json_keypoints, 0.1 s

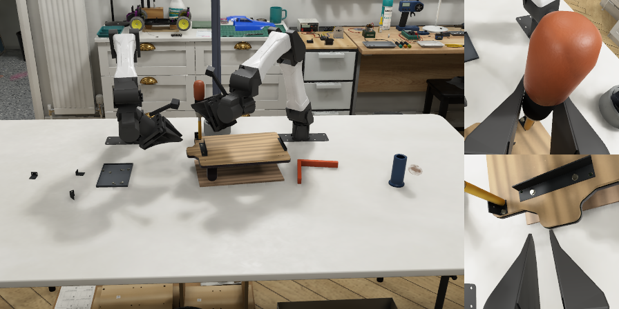R 321 -125 130, -29 63 -72, 95 10 -29, 17. L 244 -67 207, -55 -72 -43, -80 60 3, 29. Camera 1876 -40 835, -90 5 -44, 5 100 0
{"right": {"points": [356.2, -200.3, 217.0, 303.8, -127.1, 135.5, 338.8, -123.3, 124.7]}, "left": {"points": [310.1, 18.7, 258.3, 224.4, -52.7, 207.6, 264.1, -82.2, 206.2]}}

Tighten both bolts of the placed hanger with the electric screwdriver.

{"right": {"points": [356.0, -200.6, 216.9, 303.6, -127.3, 135.5, 338.7, -123.6, 124.6]}, "left": {"points": [309.9, 18.8, 258.6, 228.5, -55.7, 207.5, 260.1, -79.2, 206.4]}}
